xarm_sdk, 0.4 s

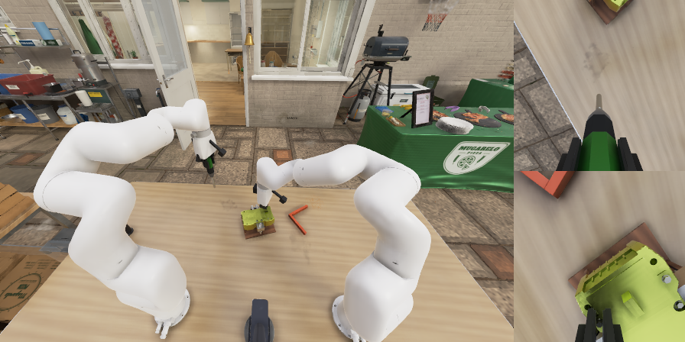R 471 -8 109, 0 -1 -100, -93 36 -1, 6. L 554 265 314, 1 1 -100, -91 41 -1, 32. Camera -76 4 816, 75 4 -66, 5 -100 0
right.set_servo_cartesian([471.5, -8.2, 109.3, -179.7, -0.5, -110.9])
right.set_gripper_position(54)
left.set_servo_cartesian([553.5, 264.6, 314.5, -179.5, 0.6, -114.4])
left.set_gripper_position(305)

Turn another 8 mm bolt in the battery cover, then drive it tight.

right.set_servo_cartesian([472.4, -7.0, 108.6, -179.7, -0.4, -110.7])
right.set_gripper_position(156)
left.set_servo_cartesian([553.6, 264.7, 315.6, -179.4, 0.7, -114.5])
left.set_gripper_position(206)
